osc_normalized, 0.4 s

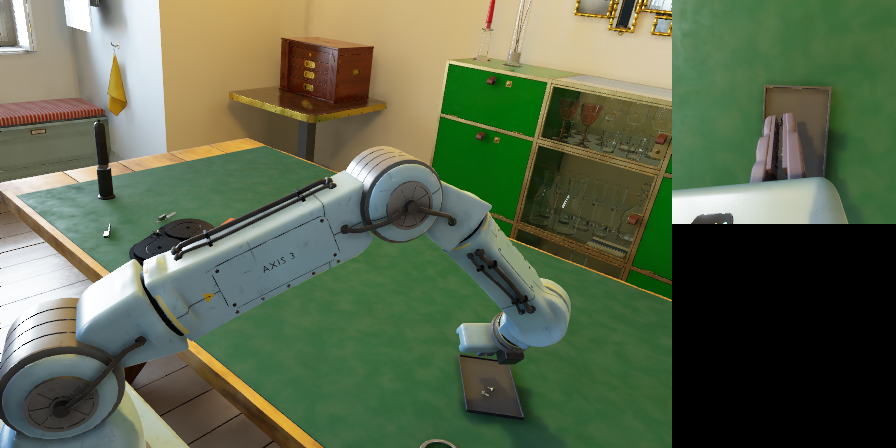R 690 -208 62, 37 44 -82, 76 -65 0, 6. Base. Camera -92 -496 640, 69 59 -42, 68 -73 8

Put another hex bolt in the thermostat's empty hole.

[0.000, 0.000, 0.000, 0.000, 0.000, 0.000, 1.00, 0.000, 0.018, 0.000]
